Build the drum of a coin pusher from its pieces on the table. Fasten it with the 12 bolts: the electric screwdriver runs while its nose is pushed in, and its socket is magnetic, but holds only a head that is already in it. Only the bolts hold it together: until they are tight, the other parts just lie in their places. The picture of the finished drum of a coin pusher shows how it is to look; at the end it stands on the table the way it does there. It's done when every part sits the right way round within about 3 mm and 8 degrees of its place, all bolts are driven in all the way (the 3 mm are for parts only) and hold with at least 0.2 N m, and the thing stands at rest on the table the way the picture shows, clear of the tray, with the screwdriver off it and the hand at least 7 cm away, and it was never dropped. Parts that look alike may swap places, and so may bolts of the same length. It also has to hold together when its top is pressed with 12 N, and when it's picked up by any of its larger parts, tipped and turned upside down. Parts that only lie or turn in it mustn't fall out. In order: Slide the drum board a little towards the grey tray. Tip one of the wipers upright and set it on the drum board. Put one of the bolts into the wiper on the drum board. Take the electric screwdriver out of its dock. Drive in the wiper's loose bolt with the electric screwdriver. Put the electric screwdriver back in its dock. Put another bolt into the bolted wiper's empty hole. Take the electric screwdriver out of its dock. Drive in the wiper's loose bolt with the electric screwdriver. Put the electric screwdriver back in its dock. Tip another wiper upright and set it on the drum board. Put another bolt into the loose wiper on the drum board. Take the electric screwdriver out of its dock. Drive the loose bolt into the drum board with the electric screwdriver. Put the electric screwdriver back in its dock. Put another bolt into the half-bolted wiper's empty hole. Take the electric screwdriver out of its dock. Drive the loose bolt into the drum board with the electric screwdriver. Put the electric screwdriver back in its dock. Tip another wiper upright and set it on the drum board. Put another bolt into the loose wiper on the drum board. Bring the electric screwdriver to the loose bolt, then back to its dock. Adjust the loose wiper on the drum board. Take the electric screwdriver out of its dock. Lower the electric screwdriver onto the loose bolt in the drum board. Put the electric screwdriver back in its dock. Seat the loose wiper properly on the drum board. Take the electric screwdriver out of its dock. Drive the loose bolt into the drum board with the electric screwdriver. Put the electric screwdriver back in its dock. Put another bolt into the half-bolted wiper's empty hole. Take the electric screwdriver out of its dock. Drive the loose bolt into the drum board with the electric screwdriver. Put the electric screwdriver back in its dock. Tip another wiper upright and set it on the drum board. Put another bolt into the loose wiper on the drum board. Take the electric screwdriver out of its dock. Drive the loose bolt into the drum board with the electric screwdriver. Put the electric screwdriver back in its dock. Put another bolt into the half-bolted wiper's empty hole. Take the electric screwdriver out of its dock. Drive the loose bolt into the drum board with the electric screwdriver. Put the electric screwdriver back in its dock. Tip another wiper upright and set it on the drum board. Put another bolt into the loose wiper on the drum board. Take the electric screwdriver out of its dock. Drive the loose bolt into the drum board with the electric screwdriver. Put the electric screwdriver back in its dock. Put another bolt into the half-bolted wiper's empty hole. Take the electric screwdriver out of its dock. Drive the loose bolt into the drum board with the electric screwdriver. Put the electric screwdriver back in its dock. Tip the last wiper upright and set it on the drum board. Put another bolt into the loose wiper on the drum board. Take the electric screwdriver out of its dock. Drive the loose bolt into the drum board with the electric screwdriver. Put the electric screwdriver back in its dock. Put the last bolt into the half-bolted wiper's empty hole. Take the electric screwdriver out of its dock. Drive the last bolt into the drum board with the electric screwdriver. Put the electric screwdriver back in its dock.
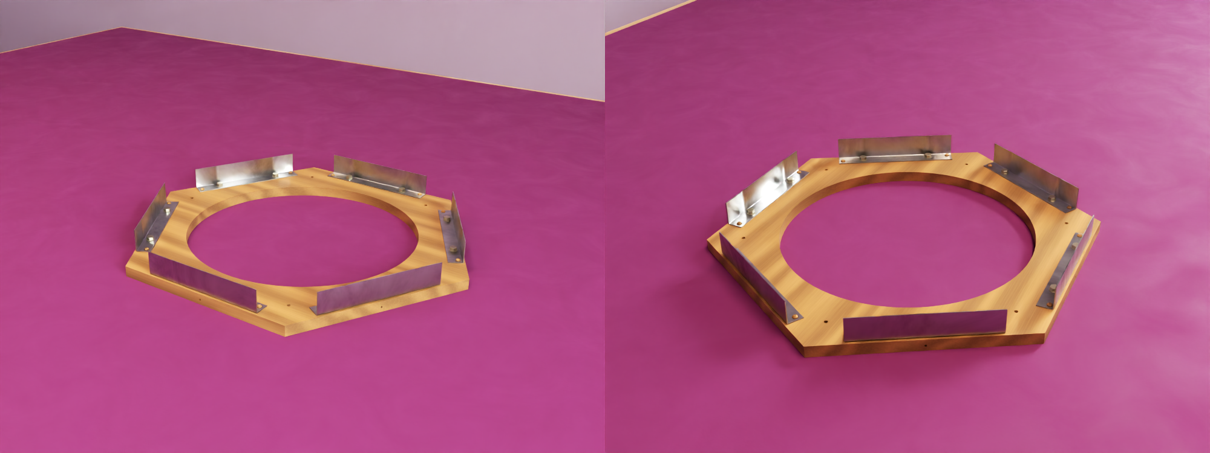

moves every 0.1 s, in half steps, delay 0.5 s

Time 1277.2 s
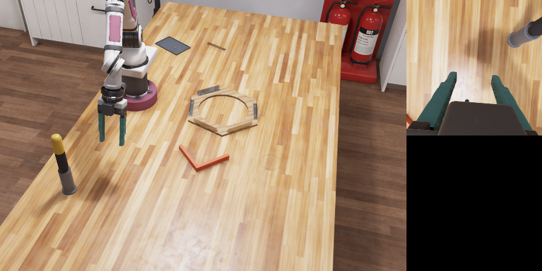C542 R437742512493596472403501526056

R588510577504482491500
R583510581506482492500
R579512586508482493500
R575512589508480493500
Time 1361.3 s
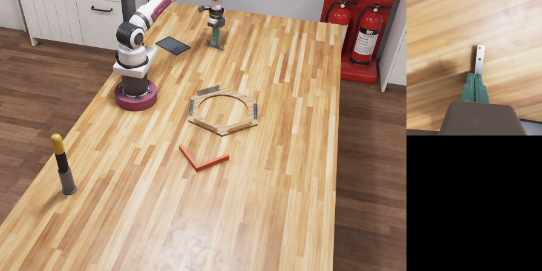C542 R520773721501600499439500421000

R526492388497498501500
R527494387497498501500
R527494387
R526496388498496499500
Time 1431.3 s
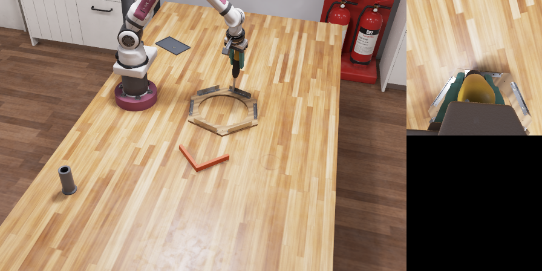C542 R539744627511595529583507444031

R508508493506500510500
R508508493506500510500
R507510494505500509500
R505510494505500509500
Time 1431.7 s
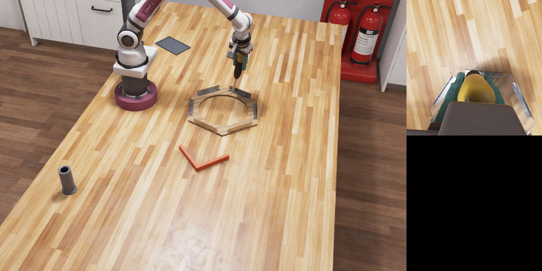C542 R542744625504593536582518445031

R505510494506500507500
R505510494506500507500
R504510495505500509500
R504510495505500509500
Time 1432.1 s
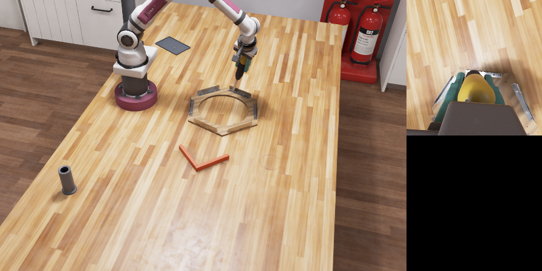C542 R544745624498591541580525446031

R504508495504500506500
R504508495504500506500
R504508495504500506500
R504510495506500507500
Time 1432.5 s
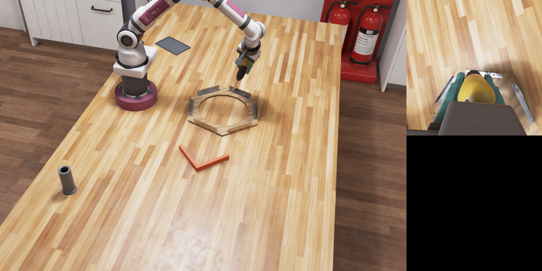C542 R545745622494589544579531447031

R504510497504500506500
R501510498504500506500
R501508498502500505500
R501506498
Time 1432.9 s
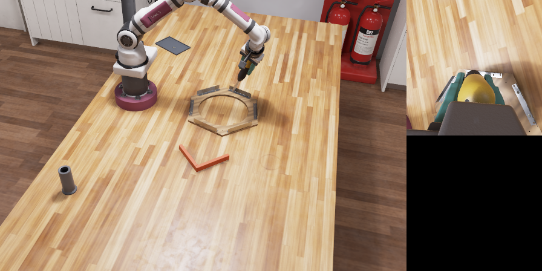C542 R546746621490587548577537448031

R500502500
R501498498
R501494498
R502492496
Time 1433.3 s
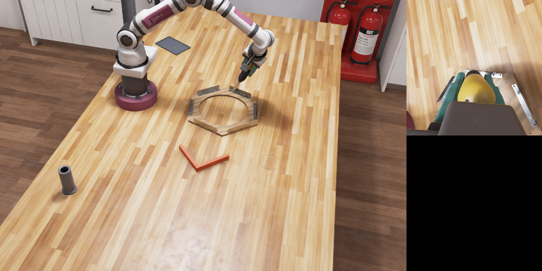C542 R548747620487585551576542450031

R504486495
R507480494
R507480494
R504486495502500501500
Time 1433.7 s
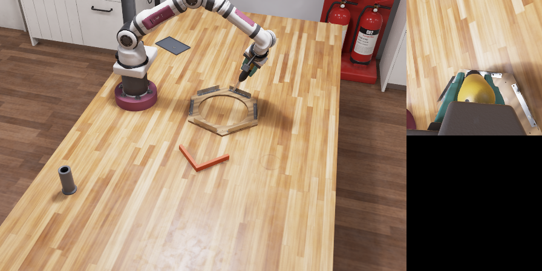C542 R548746620486585551575542450031

hold
hold
hold
hold
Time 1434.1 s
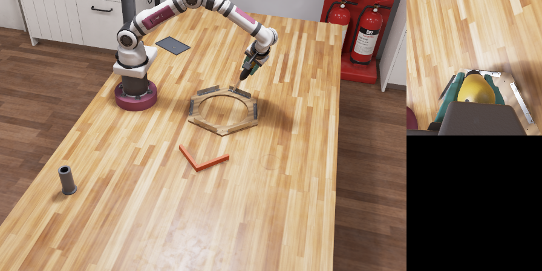C542 R549743619486585550575542449031

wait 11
R502492492
R503480479
R490476455500504500500
R465480433497510501500
R446484417494520504500
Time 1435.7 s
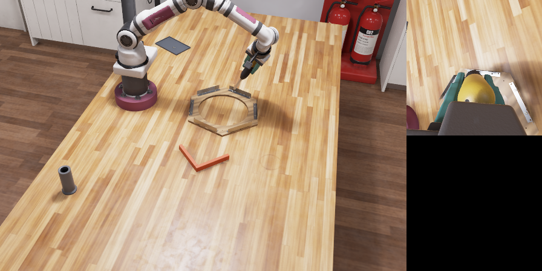C542 R549742618486585551575543450031

R435484414488530506500
R429484416488536506500
R424484418488540507500
R420484420488542507500
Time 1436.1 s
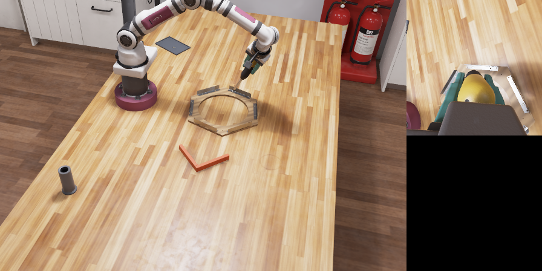C542 R547739610488585551573542447031

R419484419486544507500
R418486421488546507500
R417484423489546510500
R417486423489546510500
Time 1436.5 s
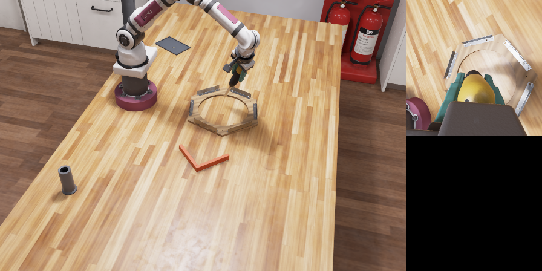C542 R533736593498588547557540428031

R417488423487548509500
R416488425488548507500
R415488427489548508500
R413488426489548508500
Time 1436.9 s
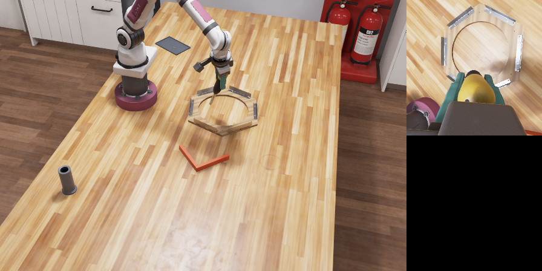C542 R516733577508592538529534411031

R414488424489550508500
R412488425489550508500
R411488427489550508500
R410488429489550508500
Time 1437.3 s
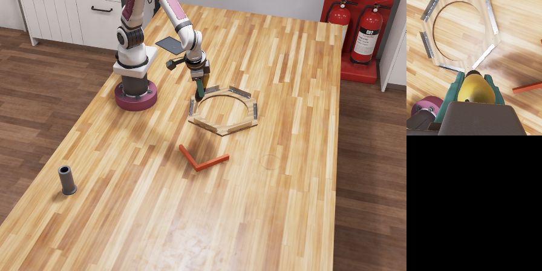C542 R498730561515595527495528404031

R410488429489550508500
R410488429490550506500
R407488430490552506500
R406488431489552508500
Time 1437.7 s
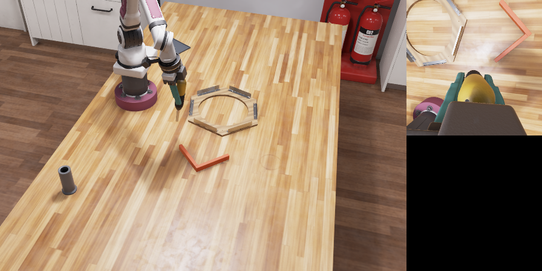C542 R480728546519597514461521410031

R404488432489552508500
R405488433490554506500
R405488435488554506500
R406488436488554506500
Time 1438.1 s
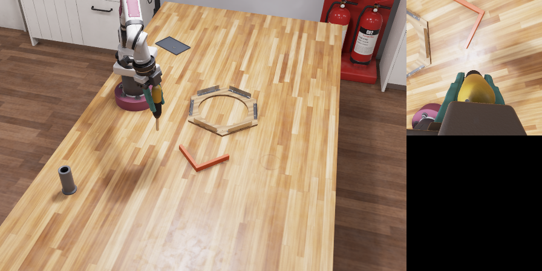C542 R462725532518598502431514429031

R406486436488554506500
R406486438490556506500
R405488439488554507500
R402488440488554507500
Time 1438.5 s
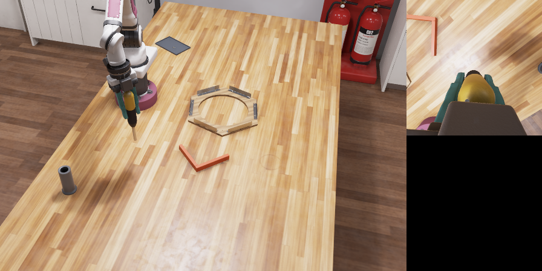C542 R442723519513599489410507458031

R400490440488552506500
R407492445490546506500
R418494454491536505500
R433494464492524503500
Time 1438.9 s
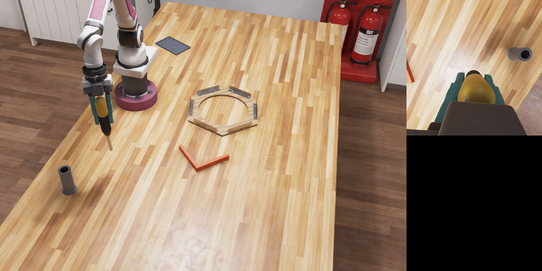C542 R423721507503598479400502494031

R445496472495512502500
R458502480
R470510488
R482520496
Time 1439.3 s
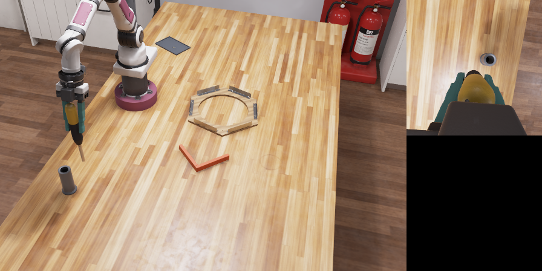C542 R404719496493596474403500526031

R494532499
R500546500
R501558498
R500564500
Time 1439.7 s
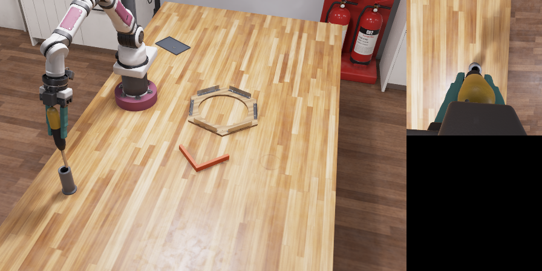C542 R395720492491596473405500531031

R502564501
R503554499
R502538501
R499526502
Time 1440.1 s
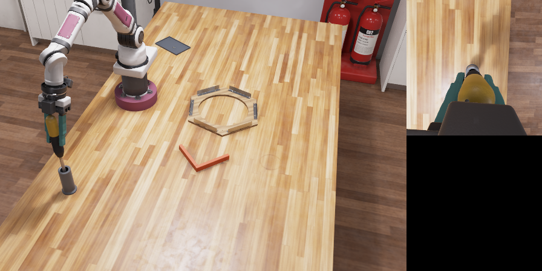C542 R394730492490596472405499531031

R499518502500500500525
R500512500
R500506500
hold
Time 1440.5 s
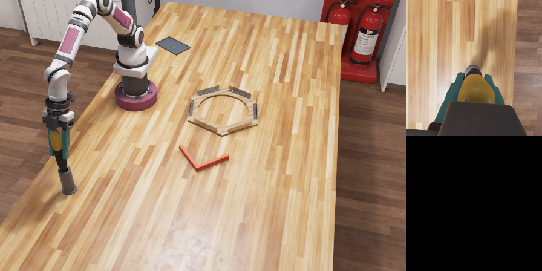C542 R395741491491596472405499531031

hold
hold
hold
hold
